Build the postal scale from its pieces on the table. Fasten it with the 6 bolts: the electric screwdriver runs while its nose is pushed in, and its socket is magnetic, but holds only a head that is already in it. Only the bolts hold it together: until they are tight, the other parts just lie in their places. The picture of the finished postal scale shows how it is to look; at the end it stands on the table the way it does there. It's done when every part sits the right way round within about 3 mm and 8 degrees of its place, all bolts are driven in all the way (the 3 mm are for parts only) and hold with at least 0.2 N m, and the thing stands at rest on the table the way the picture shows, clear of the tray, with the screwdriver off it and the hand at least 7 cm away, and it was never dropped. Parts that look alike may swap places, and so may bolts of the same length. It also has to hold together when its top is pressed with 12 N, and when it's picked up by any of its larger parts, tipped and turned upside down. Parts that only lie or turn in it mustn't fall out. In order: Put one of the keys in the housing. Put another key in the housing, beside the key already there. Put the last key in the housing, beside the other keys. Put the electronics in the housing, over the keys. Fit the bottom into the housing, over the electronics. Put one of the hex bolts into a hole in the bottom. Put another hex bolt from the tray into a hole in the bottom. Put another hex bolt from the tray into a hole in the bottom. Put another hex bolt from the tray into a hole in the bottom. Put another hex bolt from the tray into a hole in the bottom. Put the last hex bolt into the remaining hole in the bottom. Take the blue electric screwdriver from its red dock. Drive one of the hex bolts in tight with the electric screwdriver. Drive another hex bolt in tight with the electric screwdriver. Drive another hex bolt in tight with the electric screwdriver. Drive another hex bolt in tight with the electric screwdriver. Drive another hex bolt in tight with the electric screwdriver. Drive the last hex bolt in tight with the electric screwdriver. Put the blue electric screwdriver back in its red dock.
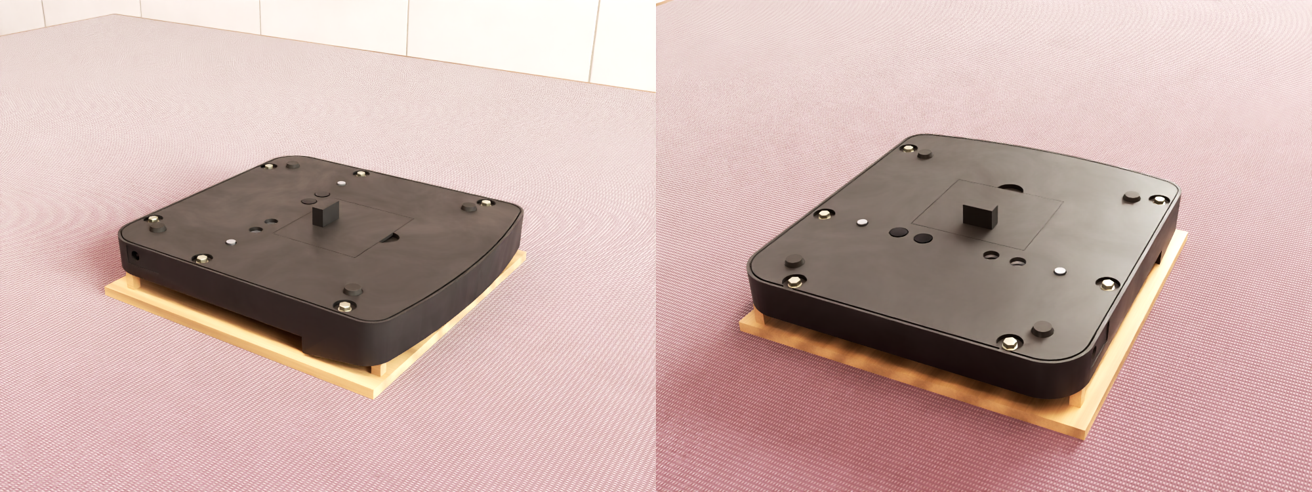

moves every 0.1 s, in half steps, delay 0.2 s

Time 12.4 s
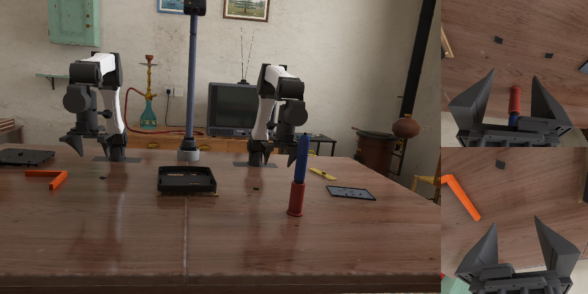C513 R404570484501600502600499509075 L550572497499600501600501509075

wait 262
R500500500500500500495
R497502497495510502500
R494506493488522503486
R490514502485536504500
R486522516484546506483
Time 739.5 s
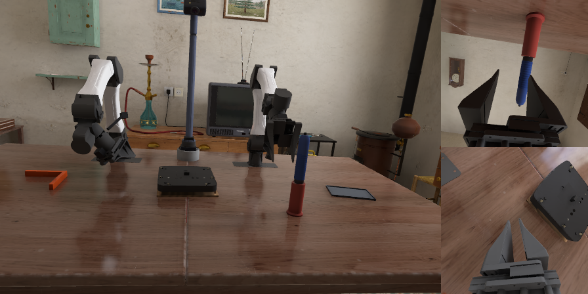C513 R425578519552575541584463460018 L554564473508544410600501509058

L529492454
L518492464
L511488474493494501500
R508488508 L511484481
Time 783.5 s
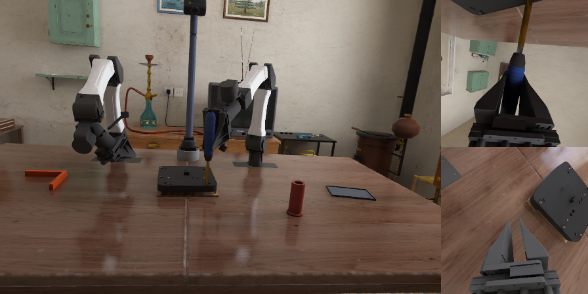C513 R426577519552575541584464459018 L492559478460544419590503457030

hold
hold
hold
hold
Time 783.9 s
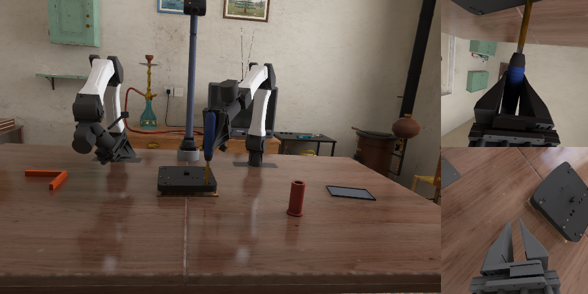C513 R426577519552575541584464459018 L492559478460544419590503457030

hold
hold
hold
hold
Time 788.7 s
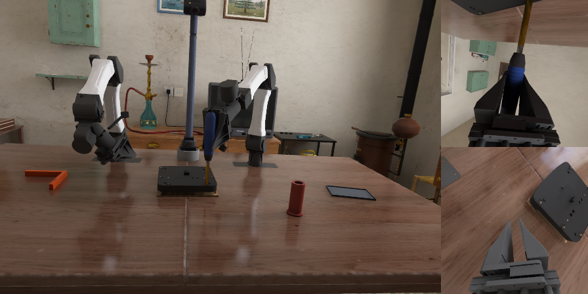C513 R426577519552575541584464459018 L492559478460544419590503458030

hold
hold
hold
hold
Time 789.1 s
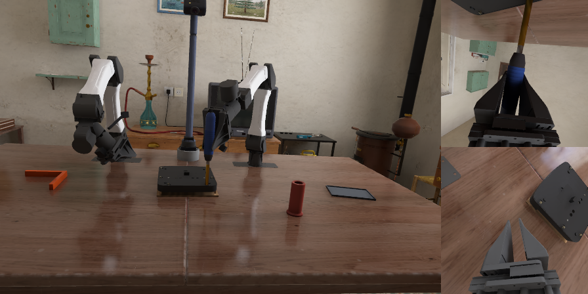C513 R426577519552575541584464459018 L492559478460544419590503458030

hold
L498516499502500501500
L506538507508498497500
L512562516518498495500
L519590532527498488500
L523616547536500483500
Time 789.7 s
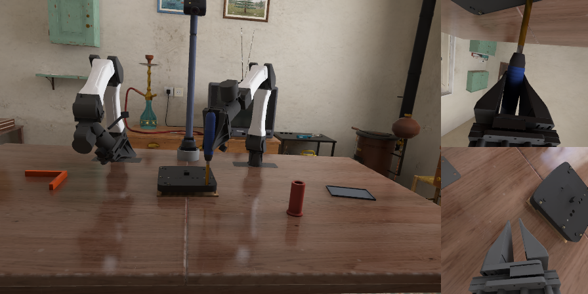C513 R426577519552575541584464459018 L492559478461544419591503458030

L528636560544500480500
L532650567550500476500
L533650569
hold
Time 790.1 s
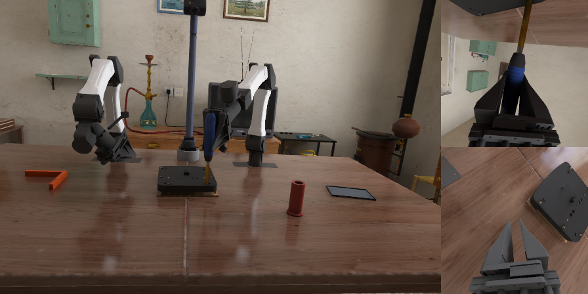C513 R426577519552575541584464459018 L493560479461544419591503458030

hold
hold
hold
hold
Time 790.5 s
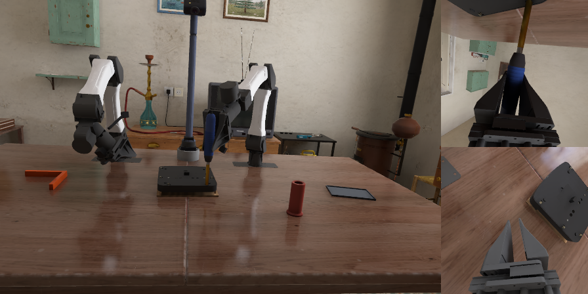C513 R426577519552575541584464459018 L493561479461544419591503458030

hold
hold
hold
hold
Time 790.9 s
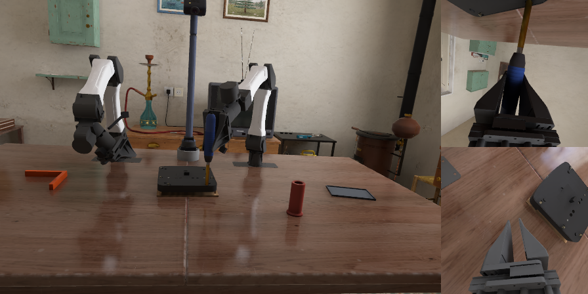C513 R426577519552575541584464459018 L493561479461544419591503458030

hold
hold
hold
hold
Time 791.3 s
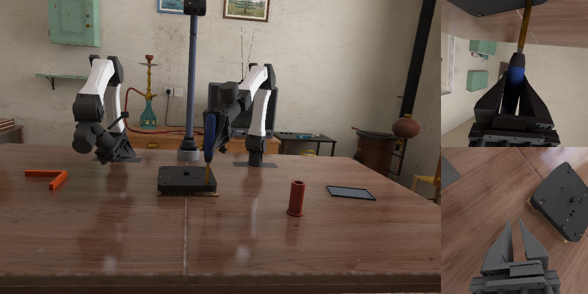C513 R426577519552575541584464459018 L493561479461544419591503458030

hold
hold
hold
hold
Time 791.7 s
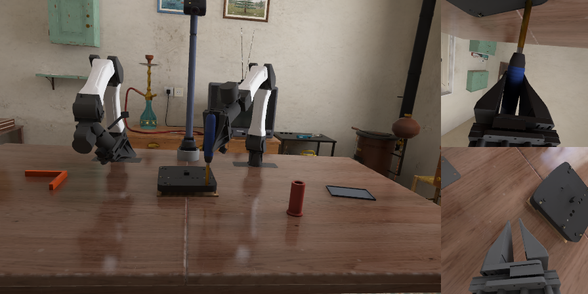C513 R426577519553575541584464459018 L493561479461544419591503458030

hold
hold
hold
hold
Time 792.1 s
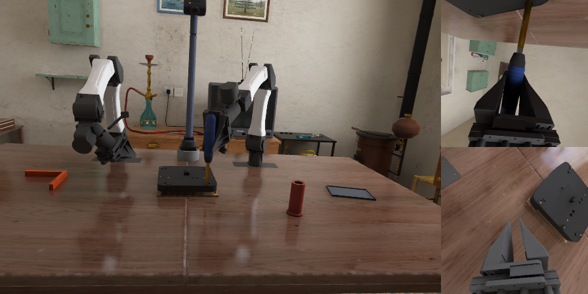C513 R426577519553575541584464459018 L493561479461544419591503458030

hold
hold
hold
hold
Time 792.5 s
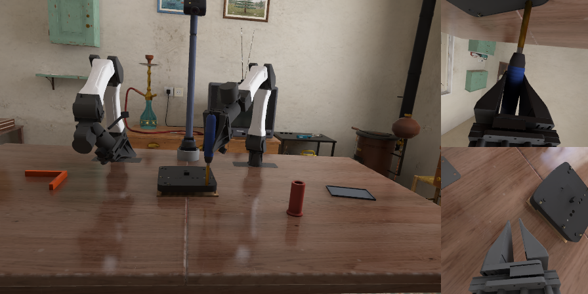C513 R426577519553575541584464459018 L493561479461544419591504458030

L532640567
L521596542533502484500
L505534509512500497500
L494498493499502502500
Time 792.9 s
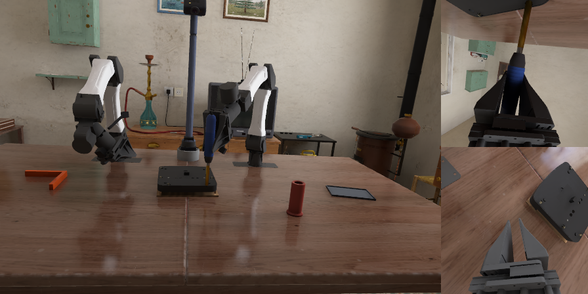C513 R426577519553575541584464459018 L493561479461544419591504458030

L489478484491502505500
L486468483493506516500
L487464481500510530500
L492464479504510541500
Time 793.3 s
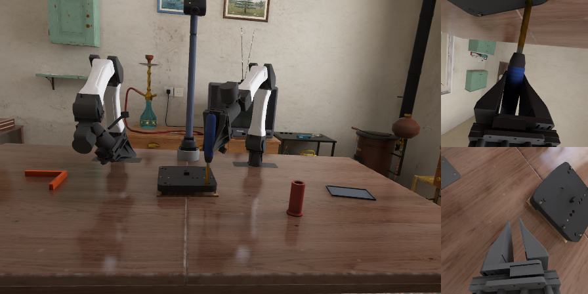C513 R426577519553575541584464459018 L493561478461543419591504459030

L498464475508510547500
L501466474507510549500
L501468474508510547500
L502470475508510547500
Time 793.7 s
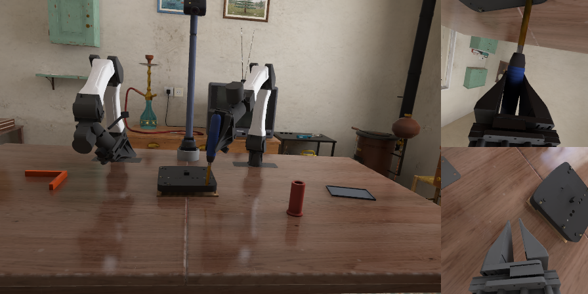C513 R426577519553575541584464459018 L496560477456542421590517459030

L505470474508508547500
L510476472507506543500
L516482468505502537500
L513484471502500529500
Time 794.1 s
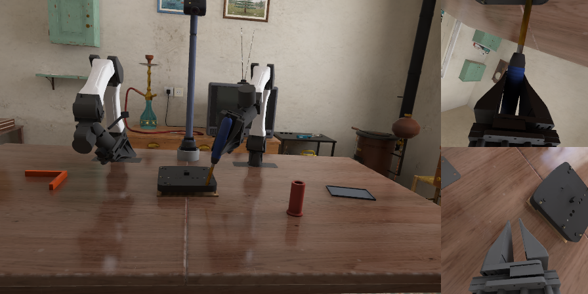C513 R426577519553575541584464459018 L500561474449541424585534460030

hold
hold
hold
hold
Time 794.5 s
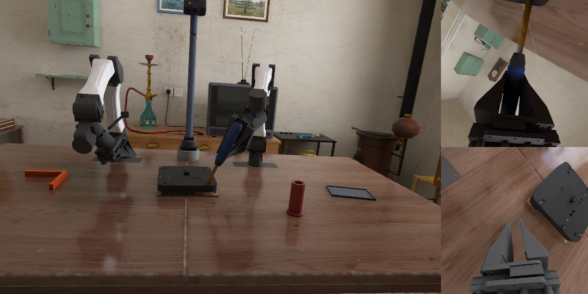C513 R426577519553575541584464459018 L503562472445539426581546464030

hold
hold
hold
hold
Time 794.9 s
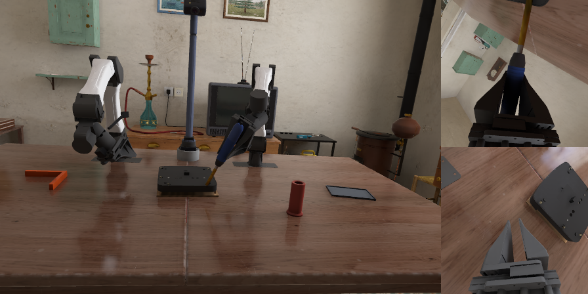C513 R426577519553575541584464459018 L503562472445539426581547465030

hold
hold
hold
hold
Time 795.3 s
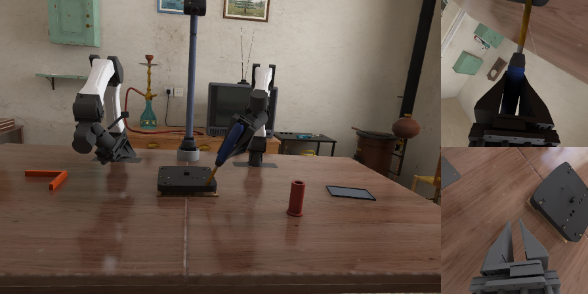C513 R426577519553575541584464459018 L503562472445539426581547465030

hold
hold
hold
hold
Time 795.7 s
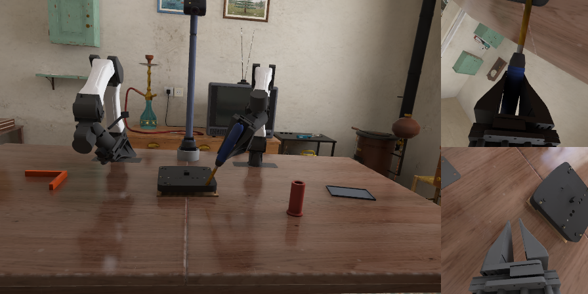C513 R426577519553575541584464459018 L503562472445539426581547465030

hold
hold
hold
hold
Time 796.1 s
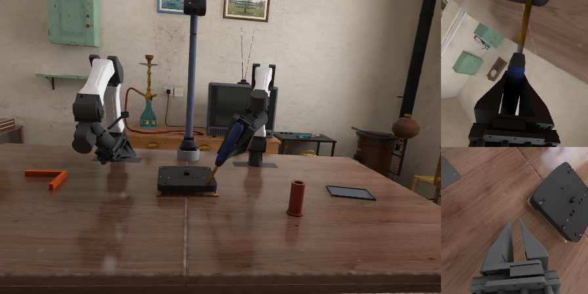C513 R426577519553575541584464459018 L503562472445539426581547465030

hold
hold
hold
hold
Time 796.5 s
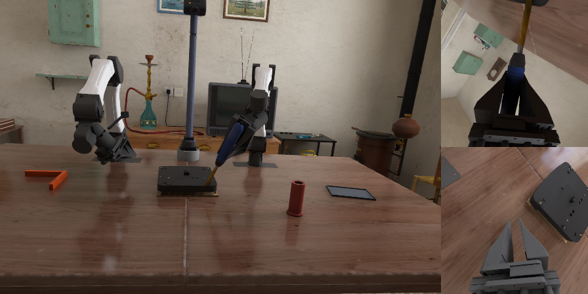C513 R426577519553575541584464459018 L503562472445539426581547465030

hold
hold
hold
hold
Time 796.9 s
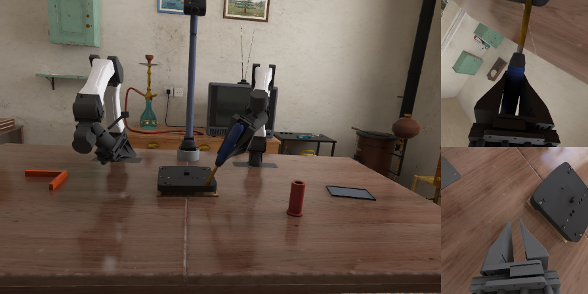C513 R426577519553575541584464459018 L503562472445539426581547465030

hold
hold
hold
hold
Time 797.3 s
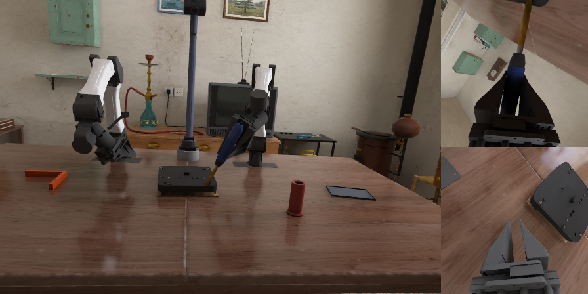C513 R426577519553575541584464459018 L503562472445539426581547465030

hold
hold
hold
hold
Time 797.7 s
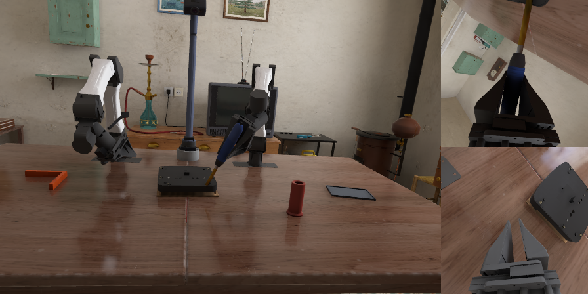C513 R426577519553575541584464459018 L503562472445539426581547465030

hold
hold
hold
hold
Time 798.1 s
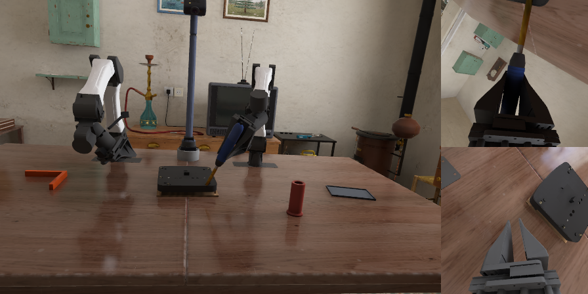C513 R426577519553575541584464459018 L503562472445539426581547465030

hold
hold
hold
hold
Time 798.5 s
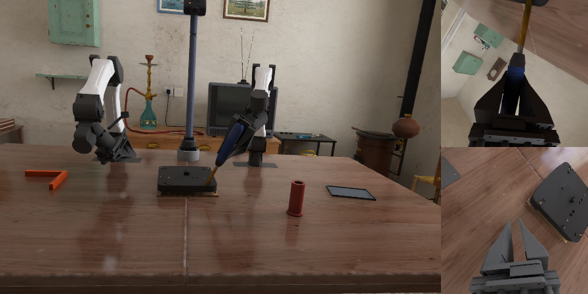C513 R426577519553575541584463459018 L503562472445539426581547465030

hold
hold
hold
hold
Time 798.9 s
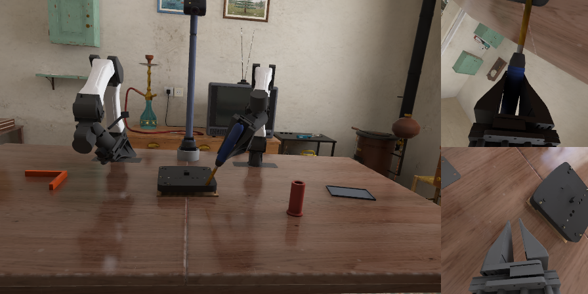C513 R426577519553575541584463459018 L503562472445539426581547465030

hold
hold
hold
hold
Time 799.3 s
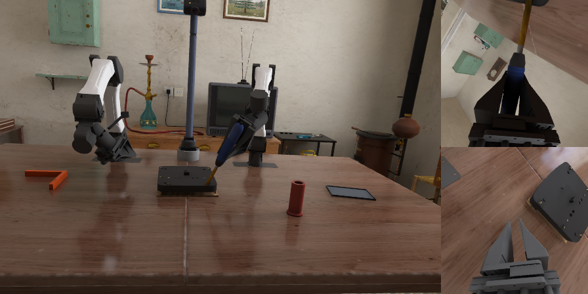C513 R426577519553575541584463459018 L503562472445539426581547465030

hold
hold
hold
hold
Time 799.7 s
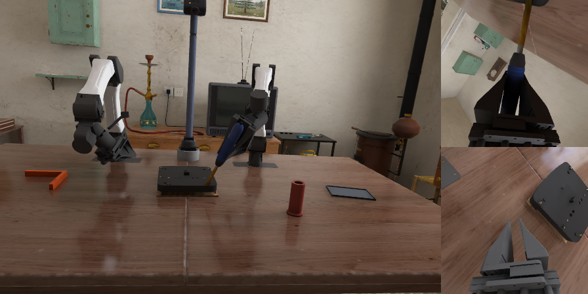C513 R426577519553575541584463459018 L503562472445539426581547465030

hold
hold
hold
hold
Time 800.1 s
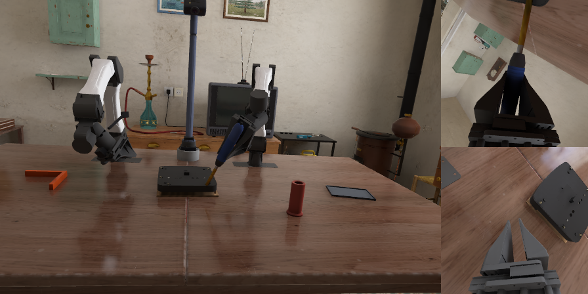C513 R426577519553575541584463459018 L503562472445539426581547465030

hold
hold
hold
hold
